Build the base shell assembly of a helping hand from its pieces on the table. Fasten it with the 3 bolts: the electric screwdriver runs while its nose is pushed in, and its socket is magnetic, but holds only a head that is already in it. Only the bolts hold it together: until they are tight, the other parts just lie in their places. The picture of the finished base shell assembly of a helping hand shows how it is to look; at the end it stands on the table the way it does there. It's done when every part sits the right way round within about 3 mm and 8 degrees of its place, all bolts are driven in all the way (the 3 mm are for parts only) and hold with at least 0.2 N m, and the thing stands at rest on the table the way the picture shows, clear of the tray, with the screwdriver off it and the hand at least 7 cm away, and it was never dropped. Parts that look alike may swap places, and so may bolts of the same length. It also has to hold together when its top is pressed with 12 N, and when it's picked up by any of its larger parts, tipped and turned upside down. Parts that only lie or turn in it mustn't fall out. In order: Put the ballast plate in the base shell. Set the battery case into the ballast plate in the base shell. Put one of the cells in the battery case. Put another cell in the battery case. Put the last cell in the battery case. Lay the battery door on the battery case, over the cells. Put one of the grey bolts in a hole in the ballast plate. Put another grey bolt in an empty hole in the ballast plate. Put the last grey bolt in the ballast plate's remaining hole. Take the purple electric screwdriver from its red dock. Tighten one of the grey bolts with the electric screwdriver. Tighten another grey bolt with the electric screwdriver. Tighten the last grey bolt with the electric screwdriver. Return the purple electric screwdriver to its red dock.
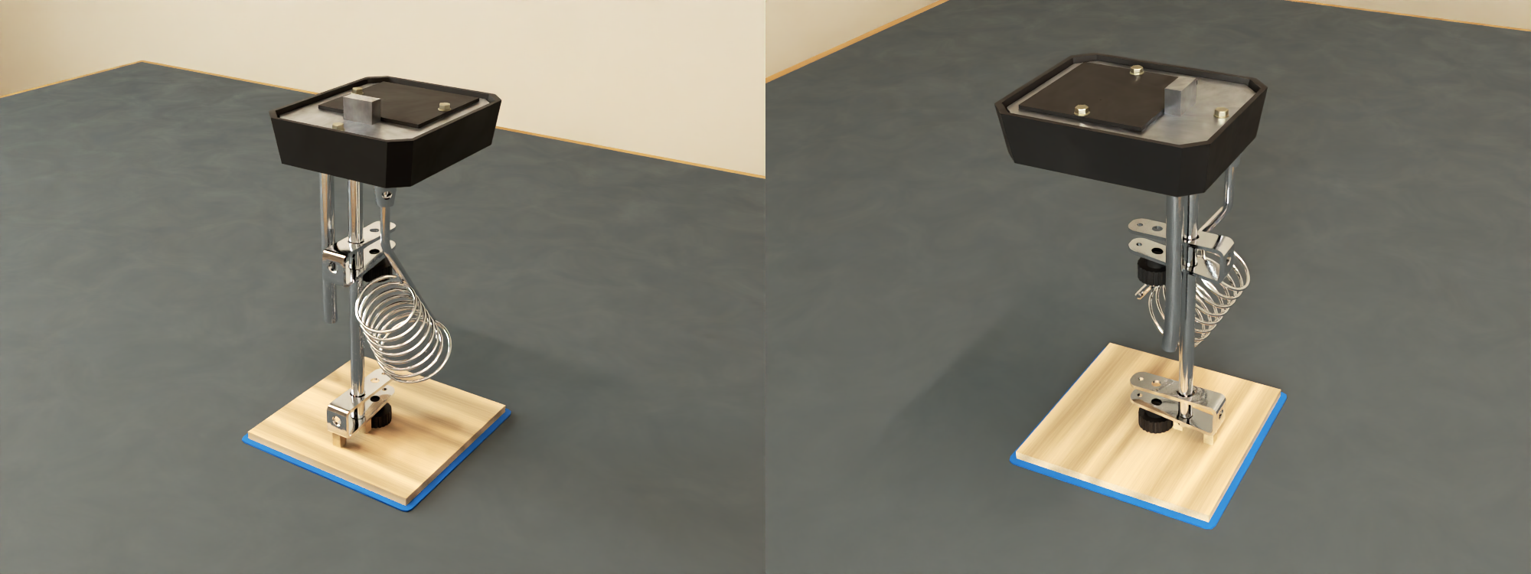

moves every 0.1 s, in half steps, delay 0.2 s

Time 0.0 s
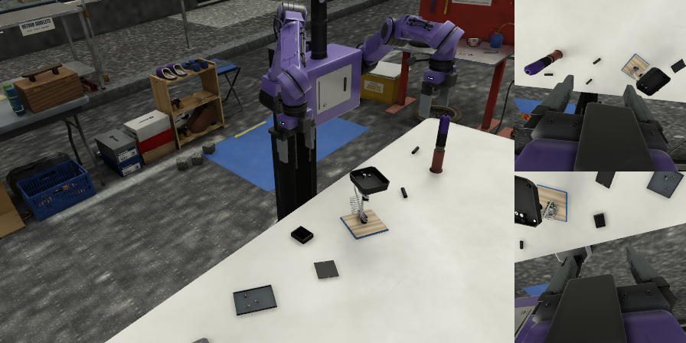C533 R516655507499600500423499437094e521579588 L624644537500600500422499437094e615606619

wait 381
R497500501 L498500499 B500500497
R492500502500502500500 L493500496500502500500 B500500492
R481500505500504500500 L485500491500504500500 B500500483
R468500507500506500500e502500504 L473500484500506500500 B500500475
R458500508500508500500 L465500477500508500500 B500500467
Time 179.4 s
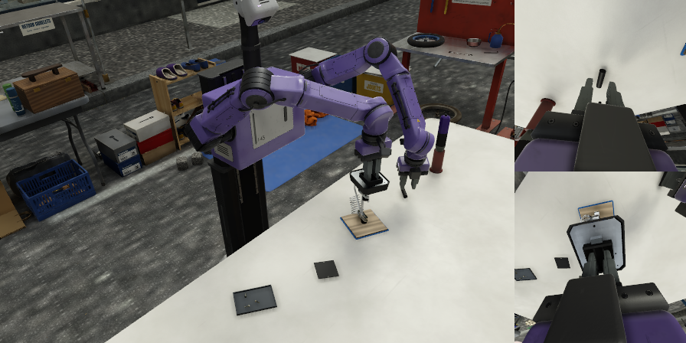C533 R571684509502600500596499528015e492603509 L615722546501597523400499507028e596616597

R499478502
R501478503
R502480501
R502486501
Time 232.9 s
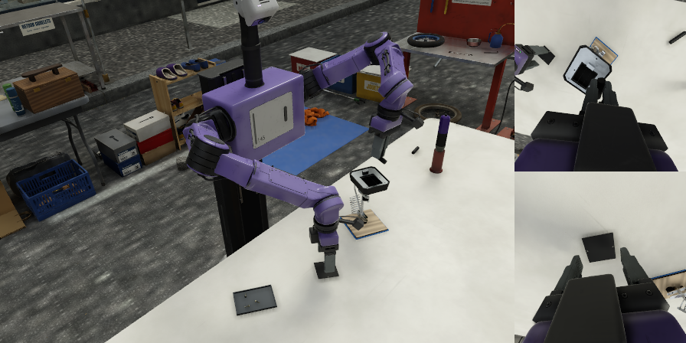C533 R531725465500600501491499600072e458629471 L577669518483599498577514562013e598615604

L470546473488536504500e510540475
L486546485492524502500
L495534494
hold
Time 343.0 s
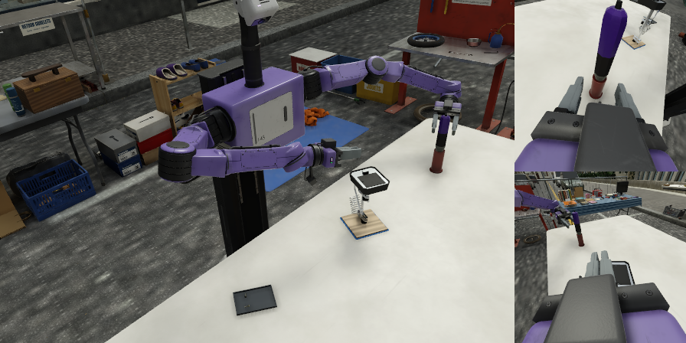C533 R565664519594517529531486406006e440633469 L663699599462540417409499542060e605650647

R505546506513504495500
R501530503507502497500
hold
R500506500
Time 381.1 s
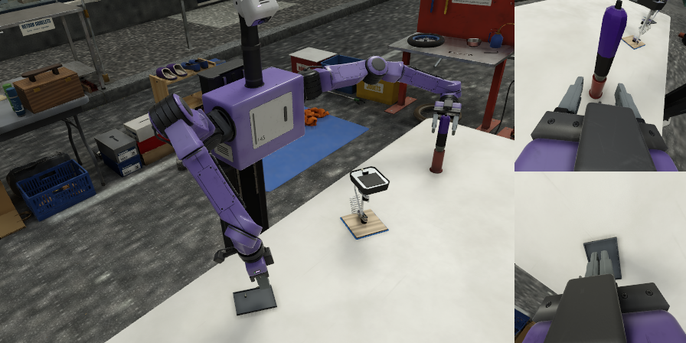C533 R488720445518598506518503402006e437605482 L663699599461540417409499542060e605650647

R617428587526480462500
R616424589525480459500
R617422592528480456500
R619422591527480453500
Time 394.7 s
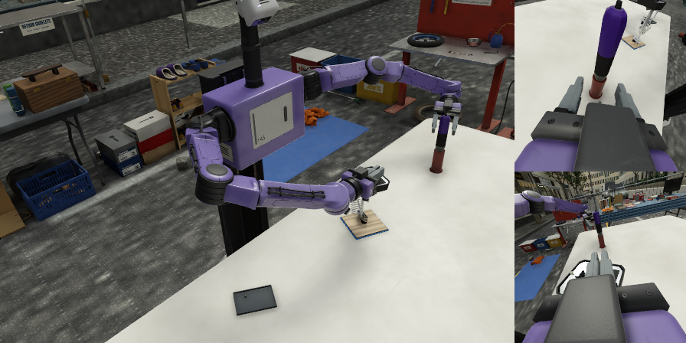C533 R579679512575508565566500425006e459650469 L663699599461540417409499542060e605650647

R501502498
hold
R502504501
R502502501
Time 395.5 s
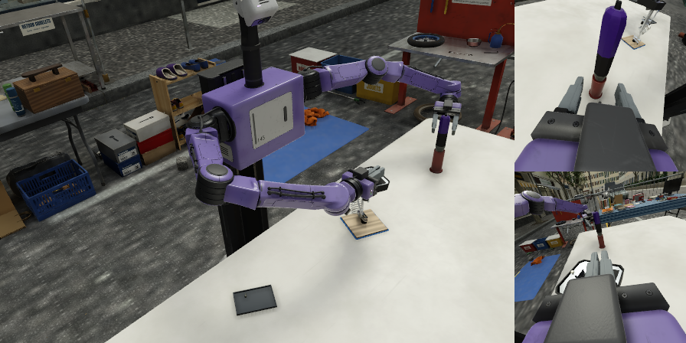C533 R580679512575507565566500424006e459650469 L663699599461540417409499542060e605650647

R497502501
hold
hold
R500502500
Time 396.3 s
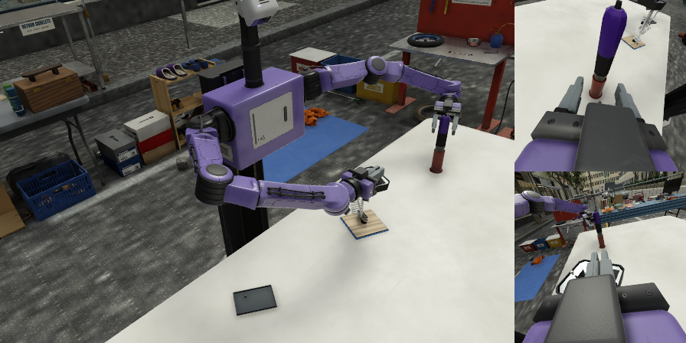C533 R579679512575507565566500425006e459650469 L663699599461540417409499542060e605650647

hold
hold
hold
hold
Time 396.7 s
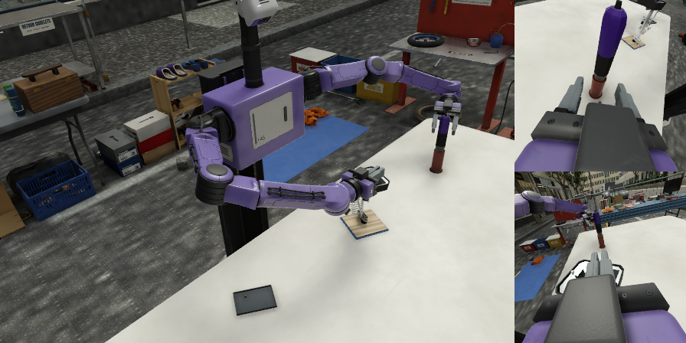C533 R579679512575507565566500425006e459650469 L663699599461540417409499542060e605650647

hold
hold
hold
R502502501
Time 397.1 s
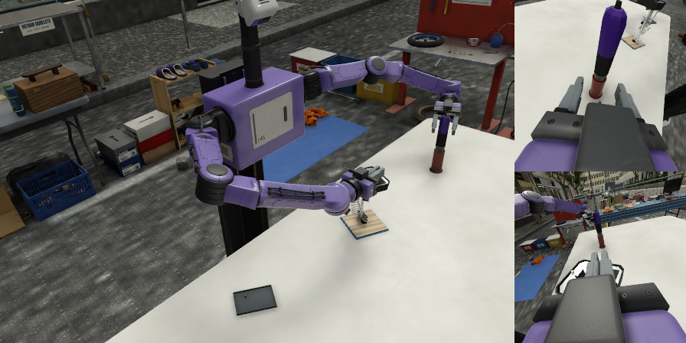C533 R579679512575507565566500425006e459650469 L663699599461540417409499542060e605650647

hold
hold
R502504501
hold
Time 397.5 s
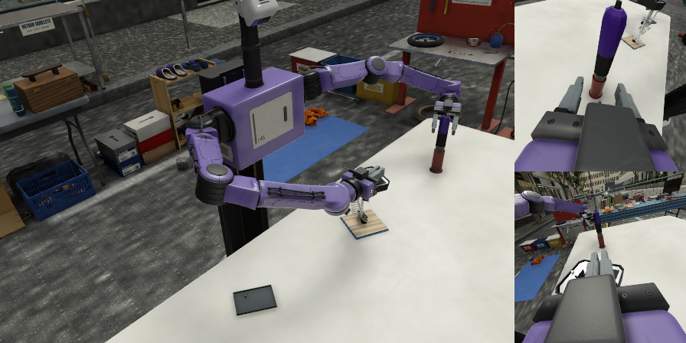C533 R580679512575507565566500424006e459650469 L663699599461540417409499542060e605650647

R501504503
R501506503
R501508503
R500500500
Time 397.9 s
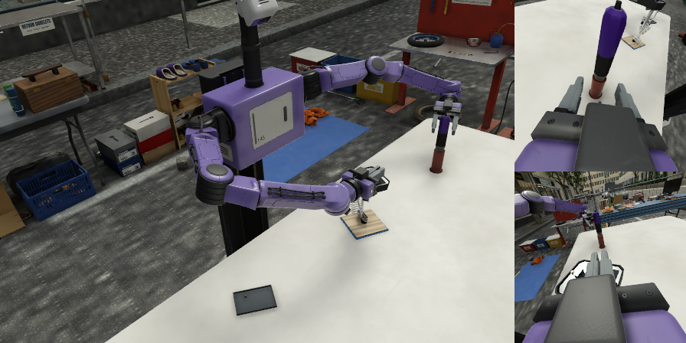C533 R580679512575507565566499424006e459650469 L663699599461540417409499542060e605650647

hold
hold
hold
hold
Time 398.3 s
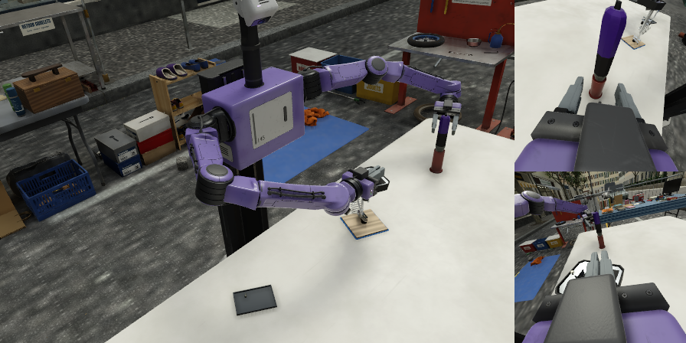C533 R580679512575507565565500424006e459650469 L663699599461540417409499542060e605650647

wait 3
R502502501
hold
R500502500
hold
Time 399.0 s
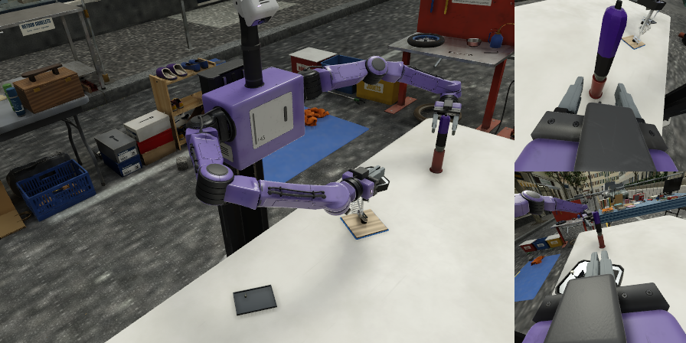C533 R580679512575508565566500425006e459650469 L663699599461540417409499542060e605650647

R496500499
hold
R496500499
hold
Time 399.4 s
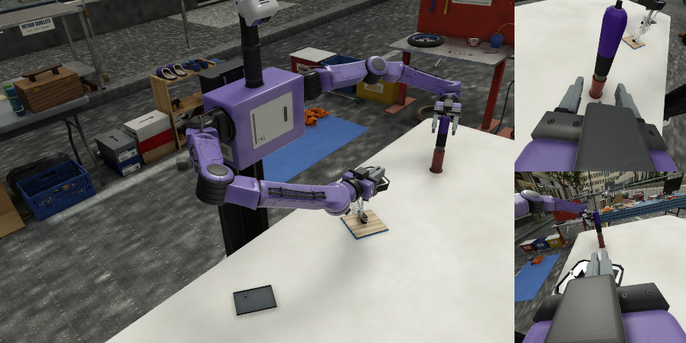C533 R580679512575508565566500424006e459650469 L663699599461540417409499542060e605650647

hold
R499500497
hold
hold
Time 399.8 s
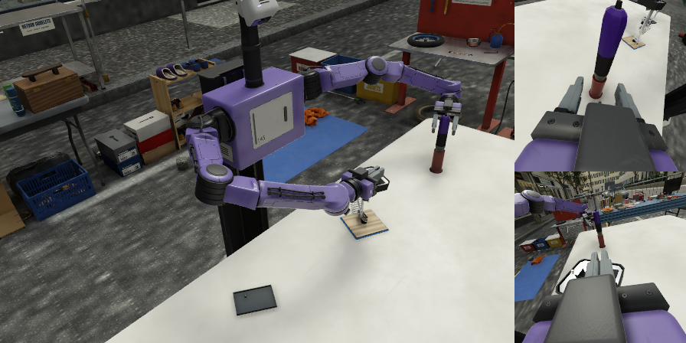C533 R579679512575508565566500424006e459650469 L663699599461540417409499542060e605650647

hold
R502500501
hold
hold
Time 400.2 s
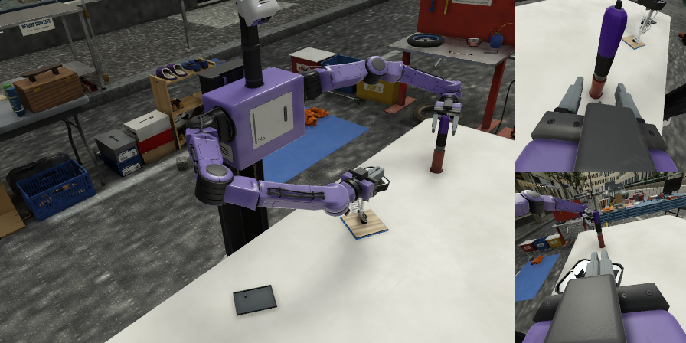C533 R579679512575508565566500424006e459650469 L663699599461540417409499542060e605650647

hold
R499500502
hold
hold
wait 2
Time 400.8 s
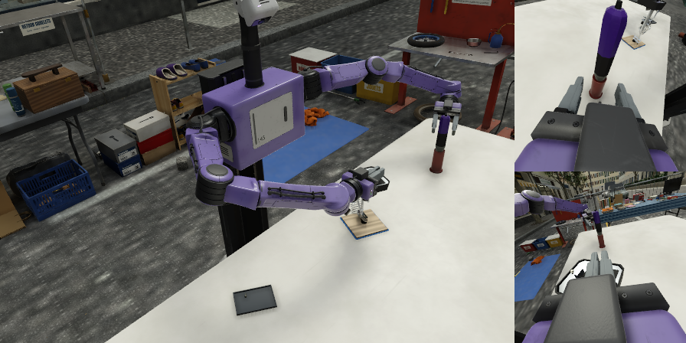C533 R579679512575508565566500424006e459650469 L663699599461540417409499542060e605650647

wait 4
R500502500
hold
R501504503
R501504503
R501504503
R500504500
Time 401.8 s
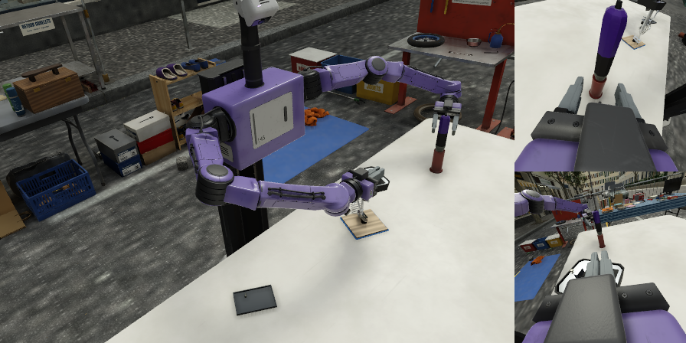C533 R580680512575508565566500424006e459650469 L663699599461540417409499542060e605650647

R500504500
R498504499
hold
R498504499
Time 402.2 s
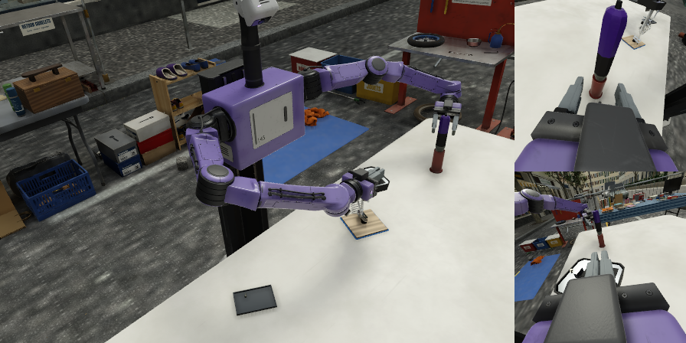C533 R580680512575508565566500424006e459651469 L663699599461540417409499542060e605650647

R500504500
R500506500
hold
hold
R500500500
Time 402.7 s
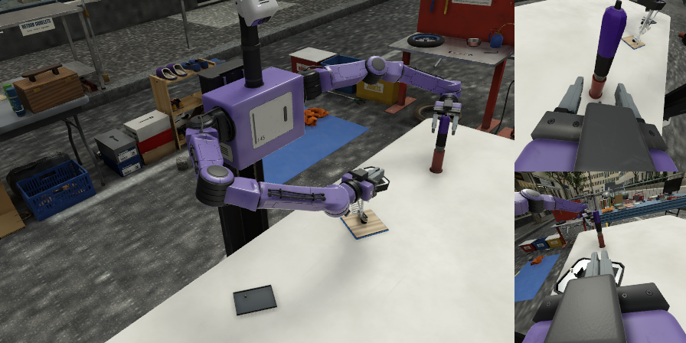C533 R579680512575507565566499424006e459651469 L663699599461540417409499542060e605650647

hold
hold
hold
hold
hold
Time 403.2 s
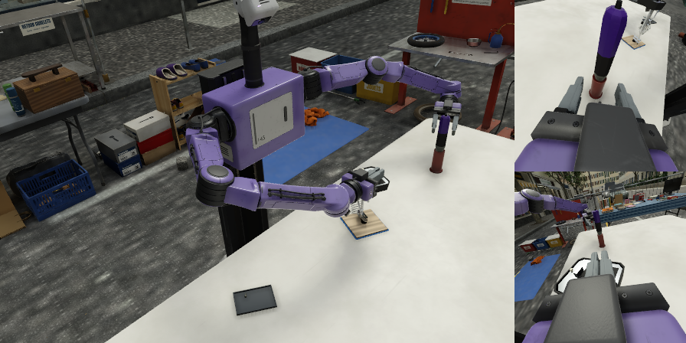C533 R580680512575508565566500424006e459651469 L663699599461540417409499542060e605650647

hold
R500502500
R503502499
hold
R502502501
hold
R499500502
hold
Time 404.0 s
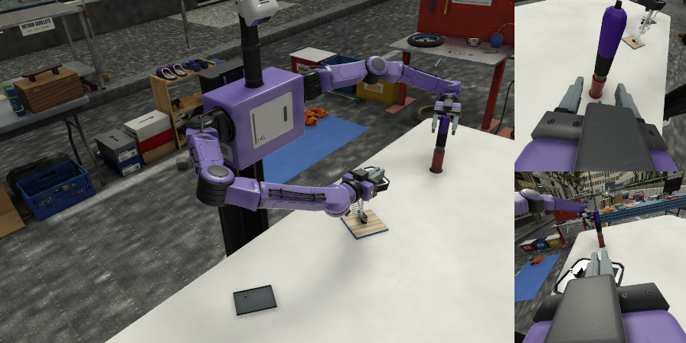C533 R580680512575507565566500425006e460651469 L663699599461540417409499542060e605650647

R497500501
R497500498
hold
hold
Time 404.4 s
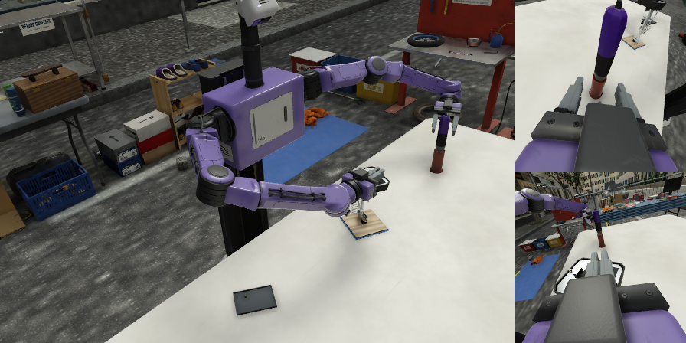C533 R580681513575508565566500424006e459651469 L663699599461540417409499542060e605650647

R499502497
hold
R500502500
hold
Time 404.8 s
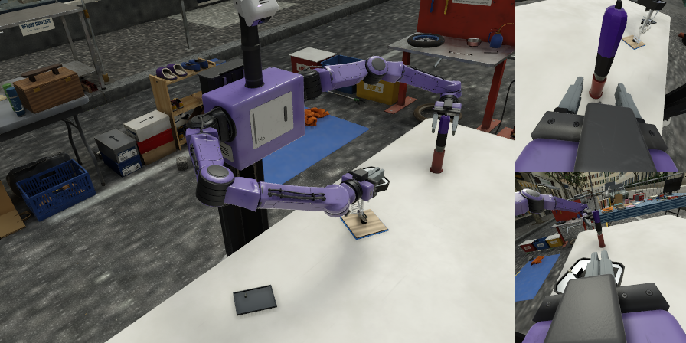C533 R580680512575507565566500425006e459651469 L663699599461540417409499542060e605650647

hold
hold
hold
hold
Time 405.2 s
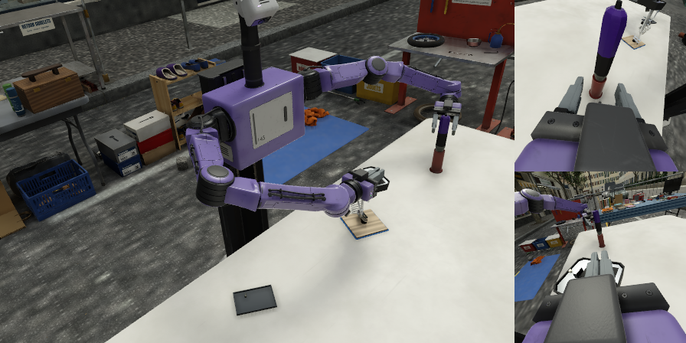C533 R580681512575507565566500424006e459651469 L663699599461540417409499542060e605650647

hold
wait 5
R500500500500500500514
R500500500500500500505
hold
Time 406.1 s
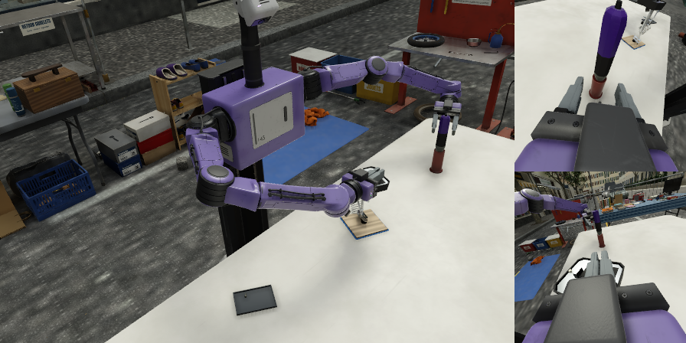C533 R580681512575507565565499424006e459651469 L663699599461540417409499542060e605650647

hold
hold
hold
hold
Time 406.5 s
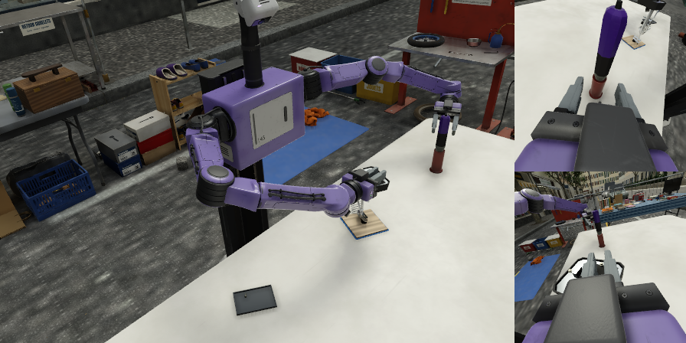C533 R580681512575507565565500424011e459651469 L663699599461540417409499542060e605650647

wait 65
R498496499
R495478497499500502500
R491456492501500506500
R487428487504502515500
R479416481507504529500
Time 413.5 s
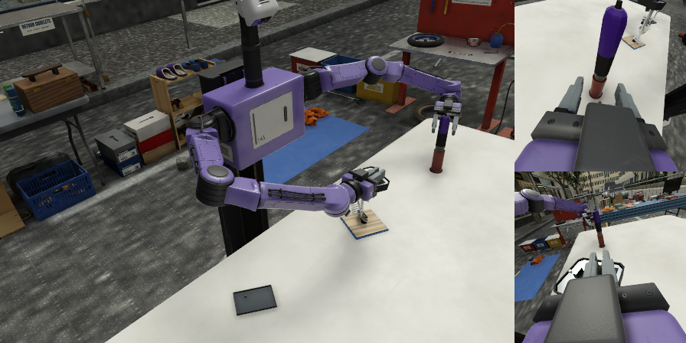C533 R580680512575507565565500424011e459651469 L663699599461540417409499542060e605650647

R450438466510506543500
R420476450512510554500
R396516439515514563500
R385542431516520569500
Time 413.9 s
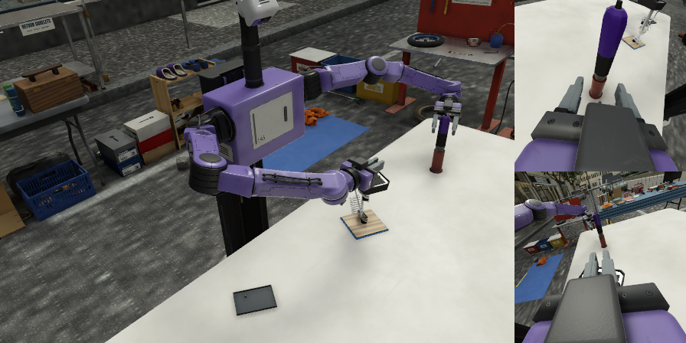C533 R577669510575515565564509424011e455639469 L663699599461540417409499542060e605650647

R379560425517526575500
R376568423518532580500
R379572422517538584500
R379572425516542586500e472404551
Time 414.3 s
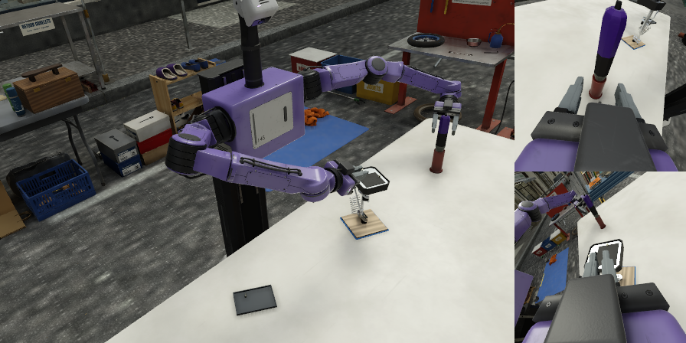C533 R561673500572535560549535420011e443625471 L663699599461540417409499542060e605650647

R380572423515550585500
R378570419512556586500
R375570417509562583500
R372570415505568581500
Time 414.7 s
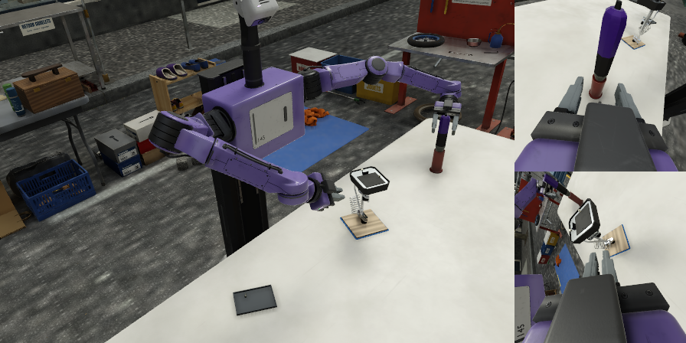C533 R543684489563559550512556418011e436612478 L663699599461540417409499542060e605650647

R368572413501572576500
R368570413498576571500
R372568415494576566500
R373564421490578561500
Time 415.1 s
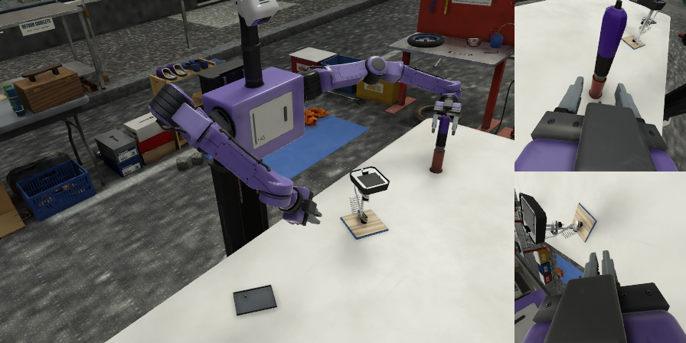C533 R524695477548581534461554426011e439599487 L663699599461540417409499542060e605650647

R374562422486576556500
R372562422484576552500
R374564422481572545500
R378562424480566540500
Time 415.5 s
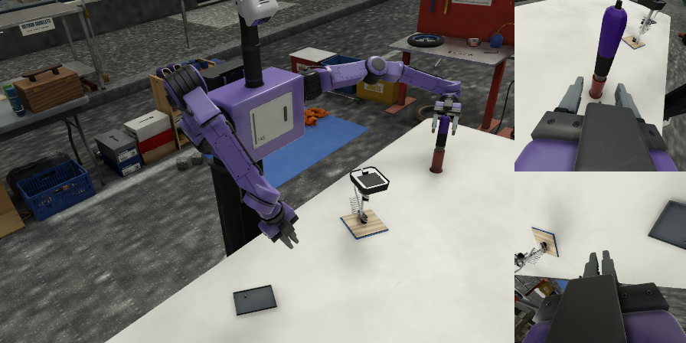C533 R505705464529594516420533449011e449591496 L663699599461540417409499542060e605650647

R384560428480558533500
R391558436482550526500
R405556445484540520500
R419552455487532515500
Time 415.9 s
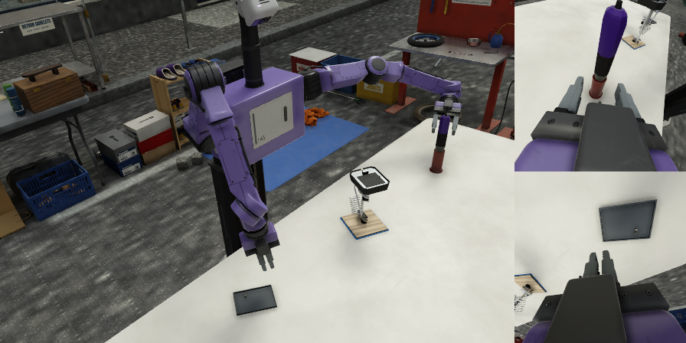C533 R487714452511599500403510480011e460592498 L663699599461540417409499542060e605650647

R442548468489520512500
R461542479493512507500
R479528488495506504500
hold
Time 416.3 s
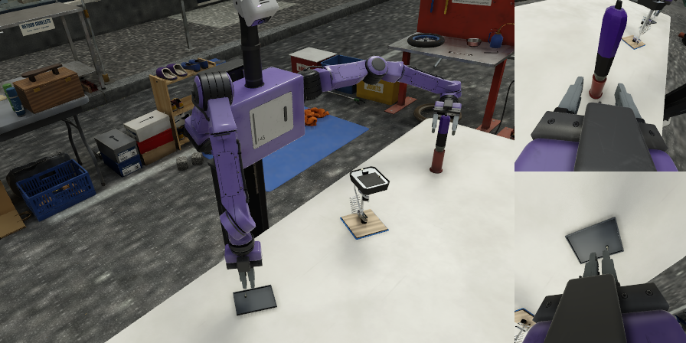C533 R474722445501600492400501499011e465597494 L663699599461540417409499542060e605650647

hold
hold
hold
hold
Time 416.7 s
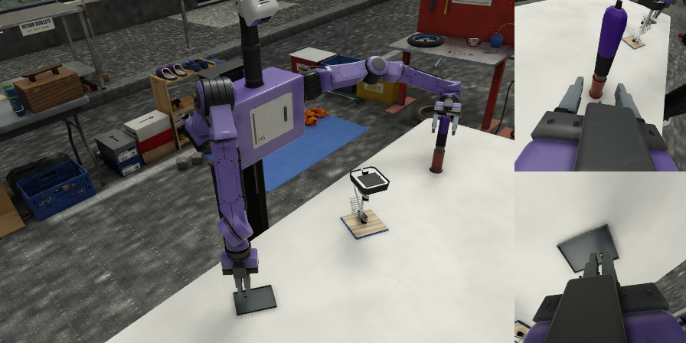C533 R471726443499599490400499502011e466599492 L663699599461540417409499542060e605650647

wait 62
R500502500
R501504498
R501508498
R499510497500498500500
R499512497
R499512497
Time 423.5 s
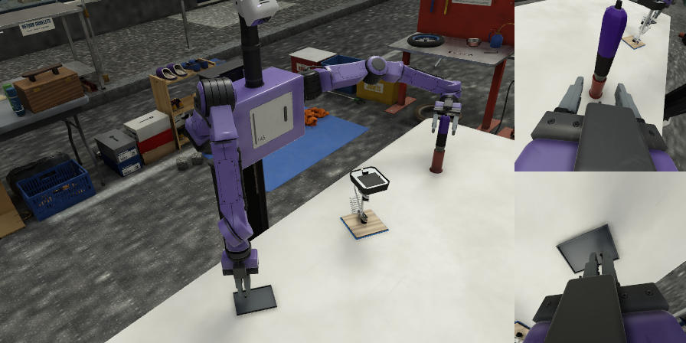C533 R472727443499599490400499502011e466599491 L663699599461540417409499542060e605650647

R499512497500498500500
R498512496
R498514496500498500500
R498514496500498500500
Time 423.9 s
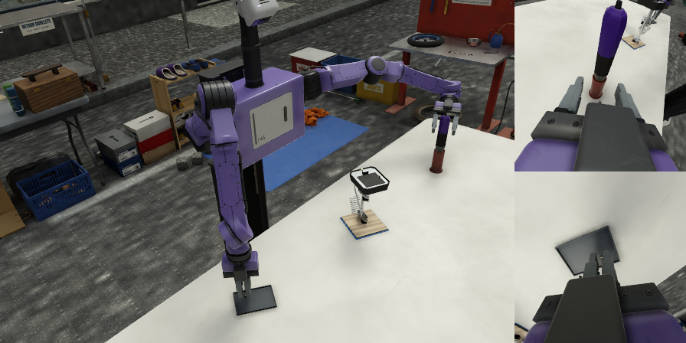C533 R472728443499599490400499501011e466601490 L663699599461540417409499542060e605650647

R501514496
R501512498500498500500
R503512499
R502512501
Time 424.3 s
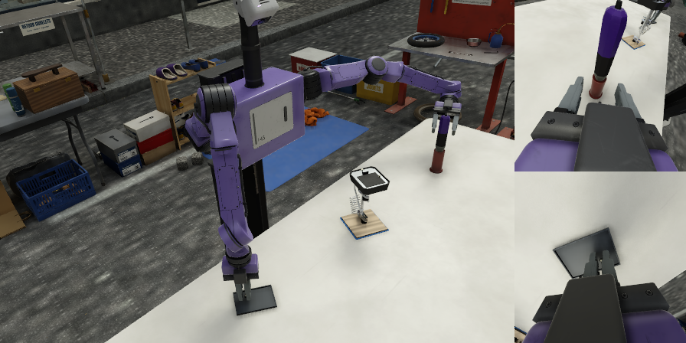C533 R471730442499600490400499500011e466602488 L663699599461540417409499542060e605650647

R501512498
hold
R499508497
R500506500
